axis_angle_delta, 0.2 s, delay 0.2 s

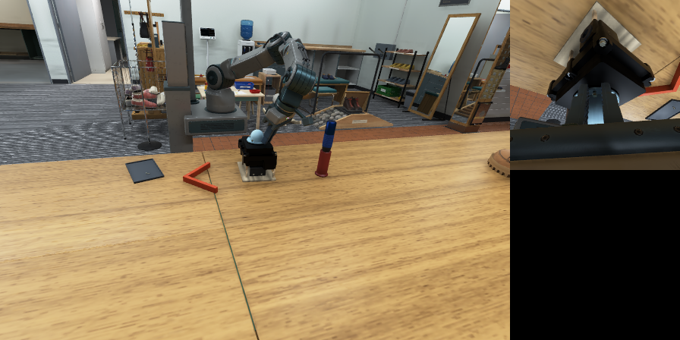R 114 -559 136, -26 33 -91, -78 -62 0, 15. Base. Camera -184 -1333 458, 28 84 -47, 95 -29 6

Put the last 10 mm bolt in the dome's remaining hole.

position: -2.1 -1.0 2.1; rotation: -0.44 -0.78 0.44 4.7
base: 0.0 0.0 0.0
